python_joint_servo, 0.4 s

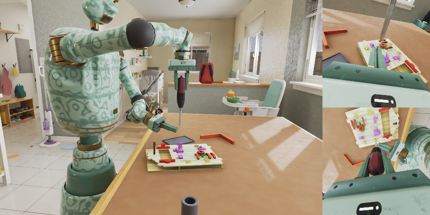R joints 105 19 -90 90 135 -113 3, 483 -50 308, 0 1 -100, -96 -27 0, 34. L joints 30 16 -78 102 -26 -75 -79, 456 -34 104, 93 -26 -25, -28 -96 -2, 2. Torso joints 338. Base. Camera 536 -992 410, -15 97 -20, 99 15 0
right.servo_j([1.833, 0.331, -1.572, 1.575, 2.358, -1.968, 0.052])
right.gripper.move(0.034)
left.servo_j([0.529, 0.279, -1.367, 1.781, -0.451, -1.312, -1.382])
left.gripper.move(0.002)
torso.move(0.338)
base.move(0.000, 0.000, 0.000)

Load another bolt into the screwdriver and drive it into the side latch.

right.servo_j([1.830, 0.329, -1.571, 1.574, 2.353, -1.965, 0.051])
right.gripper.move(0.024)
left.servo_j([0.473, 0.179, -1.374, 1.614, -0.751, -1.372, -1.149])
left.gripper.move(0.000)
